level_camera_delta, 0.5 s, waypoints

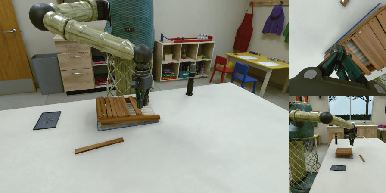R -4 402 729, 2 100 1, -72 1 69, 0. Base. Camera 517, 1 45 89, 100 -2 0

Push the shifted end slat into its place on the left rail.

R507509494498420499501 B500500500
